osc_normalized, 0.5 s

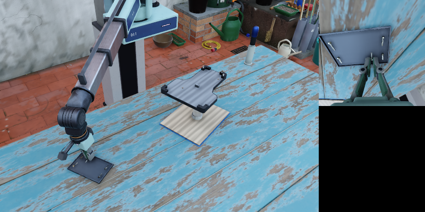R 605 -539 20, -6 12 -99, -90 -45 0, 6. Base. Camera 1348 -705 878, -63 42 -65, 55 83 0

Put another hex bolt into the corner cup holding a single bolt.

[-0.001, 0.029, 0.150, 0.000, 0.000, 0.000, 0.99, 0.000, 0.000, 0.000]
